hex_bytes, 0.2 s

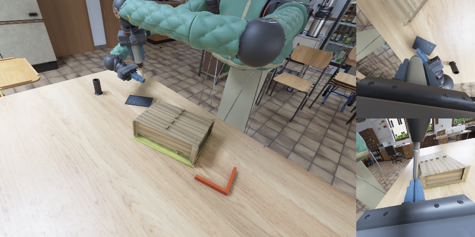R -149 457 867, 86 19 -46, -47 0 -88, 2. L -157 320 826, 13 96 25, -99 15 -5, 37. Base. Camera 621, 6 63 78, 100 -9 0

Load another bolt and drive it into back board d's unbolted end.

7FC809802800800800FFB7917BF80A77D8CB7F9C17800800800
